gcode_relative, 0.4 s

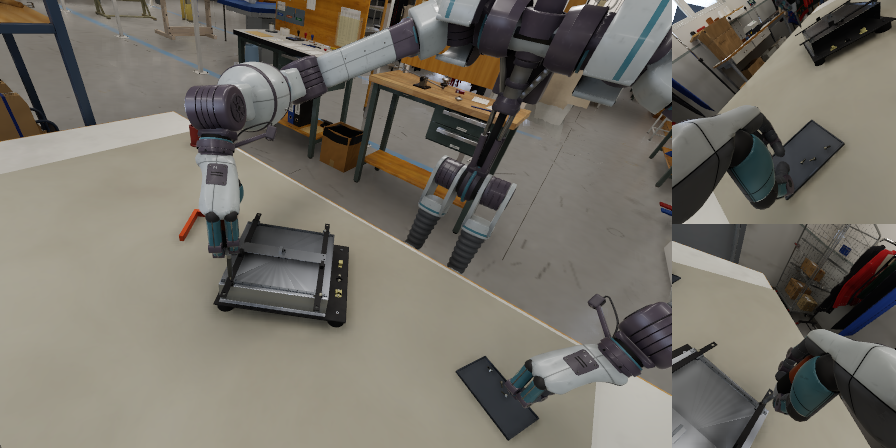R 788 -250 210, -2 -1 -100, 71 71 -2, 21, tips 21 35 153, 34 76 154, 8 78 154. L 546 360 54, 0 0 -100, -77 63 -1, 2, tips 24 -42 133, 27 -75 135, 9 -54 92. Base. Camera 1074 167 652, -68 -42 -60, -61 78 15

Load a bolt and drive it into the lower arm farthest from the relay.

T1 G91 G1 X-0.8 Y-0.1 Z-3.3 A0.0 B0.0 C0.0 S6.8
